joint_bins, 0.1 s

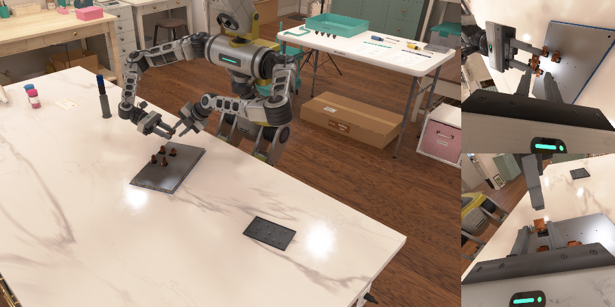R joints 70 49 -96 89 -27 63 -104, 381 -81 877, -35 87 -35, 93 38 0, 35. L joints 85 36 -102 125 -125 41 -55, 373 -36 906, 26 -65 -72, -27 67 -70, 26. Torso joints 381. Base. Camera 1246 1035 1683, -62 -56 -54, -67 74 0

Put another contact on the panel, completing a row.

127 128 129 128 128 127 127 68 128 128 128 128 128 128 128 60 128 128 128 128
